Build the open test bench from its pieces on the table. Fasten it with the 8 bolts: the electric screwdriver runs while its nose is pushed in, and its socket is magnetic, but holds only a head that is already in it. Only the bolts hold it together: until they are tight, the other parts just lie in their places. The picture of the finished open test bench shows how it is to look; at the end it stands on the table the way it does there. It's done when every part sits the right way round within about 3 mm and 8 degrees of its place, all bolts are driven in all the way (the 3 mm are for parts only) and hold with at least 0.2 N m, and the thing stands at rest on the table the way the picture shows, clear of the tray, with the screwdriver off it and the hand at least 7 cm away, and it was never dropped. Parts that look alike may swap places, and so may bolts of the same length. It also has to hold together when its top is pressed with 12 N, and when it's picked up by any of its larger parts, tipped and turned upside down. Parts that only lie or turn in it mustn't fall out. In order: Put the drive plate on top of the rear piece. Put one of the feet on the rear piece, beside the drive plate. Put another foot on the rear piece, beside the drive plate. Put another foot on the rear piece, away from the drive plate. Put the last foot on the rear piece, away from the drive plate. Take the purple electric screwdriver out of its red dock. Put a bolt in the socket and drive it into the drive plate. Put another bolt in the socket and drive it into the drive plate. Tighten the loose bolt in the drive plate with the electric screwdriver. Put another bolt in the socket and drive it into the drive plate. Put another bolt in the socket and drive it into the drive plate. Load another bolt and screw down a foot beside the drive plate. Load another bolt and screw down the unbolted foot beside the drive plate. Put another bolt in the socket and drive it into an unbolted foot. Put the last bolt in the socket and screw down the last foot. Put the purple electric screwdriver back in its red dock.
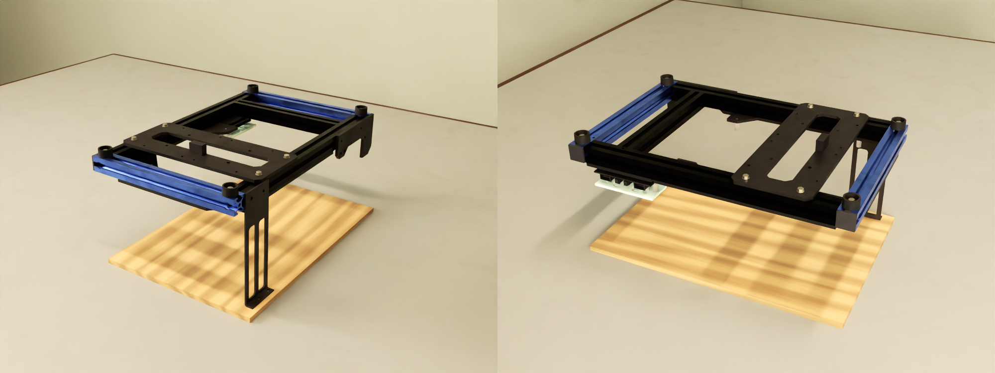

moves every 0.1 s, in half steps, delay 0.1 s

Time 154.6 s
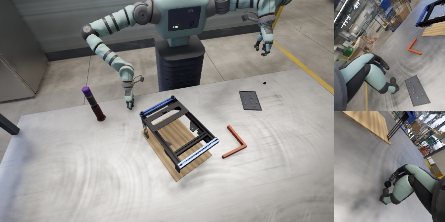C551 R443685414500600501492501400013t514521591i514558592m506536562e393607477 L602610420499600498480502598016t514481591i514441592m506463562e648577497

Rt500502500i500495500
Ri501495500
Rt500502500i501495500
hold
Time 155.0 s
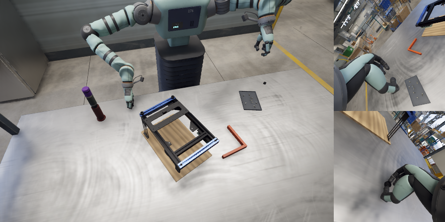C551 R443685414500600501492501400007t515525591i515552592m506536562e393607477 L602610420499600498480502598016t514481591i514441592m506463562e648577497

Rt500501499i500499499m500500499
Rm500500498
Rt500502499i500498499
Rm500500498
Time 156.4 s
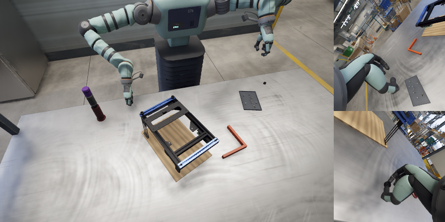C551 R443677415500600501492501400006t514525591i515550592m506536559e392600477 L602610420499600498480502598016t514481591i514441592m506463562e648577497

hold
hold
hold
hold
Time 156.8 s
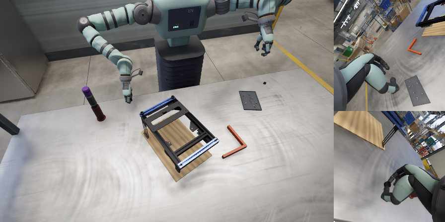C551 R443674414500600501492501400006t514525591i515550592m506536559e392597477 L602610420499600498480502598016t514481591i514441592m506463562e648577497

Rt501502499
hold
hold
hold
hold
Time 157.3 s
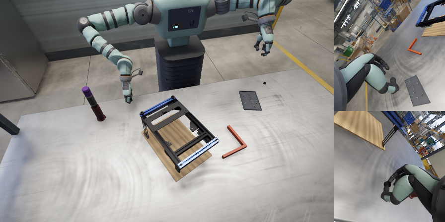C551 R443674415500600501492501400006t515525590i515550592m506536559e392597477 L602610420499600498480502598016t514481591i514441592m506463562e648577497

hold
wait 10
Rt499501499
hold
hold
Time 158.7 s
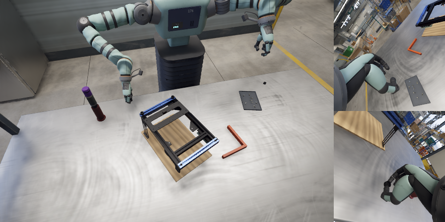C551 R443674415500600501492501400005t515525590i515550592m506536559e392597477 L602610420499600498480502598016t514481591i514441592m506463562e648577497

Rt500501500i500497499
hold
hold
hold
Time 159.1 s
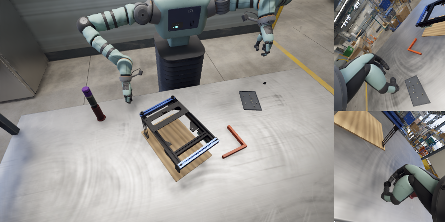C551 R443674415500600501492501400005t515525591i515550592m506536559e392597477 L602610420499600498480502598016t514481591i514441592m506463562e648577497

hold
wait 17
L503500503
L510508508
L520520514
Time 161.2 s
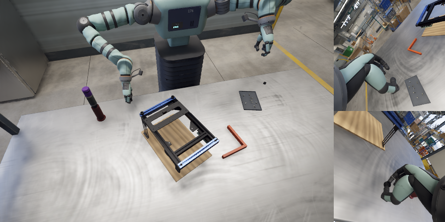C551 R443674415500600501492501400005t515525591i515550592m506536559e392597477 L602610420499600498480502598016t514481591i514441592m506463562e648577497

L532536524
L541548530
L548558532
L551562534
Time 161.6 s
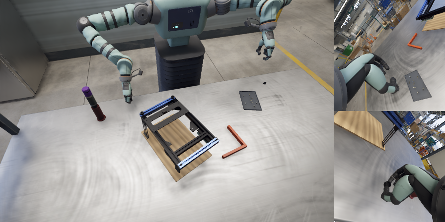C551 R443674415500600501492501400005t515525591i515550592m506536559e392597477 L610620425499600498480502598016t514481591i514441592m506463562e651579505

L551564536
L551564536
L553562533
L553562533
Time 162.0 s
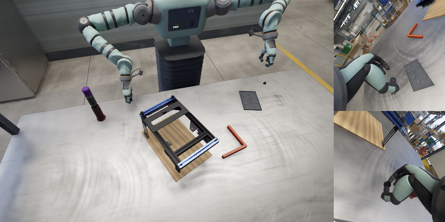C551 R443674415500600501492501400005t515525591i515550592m506536559e392597477 L622635432499600498480502598016t514481591i514441592m506463562e653579517

L551564536
L551564536
L551562534
L551564536
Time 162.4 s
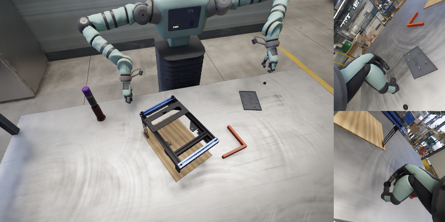C551 R443674415500600501492501400005t515525591i515550592m506536559e392597477 L633650439499600498480502598016t514481591i514441592m506463562e654579526

L553564535
L551564536
L551564536
L549562534
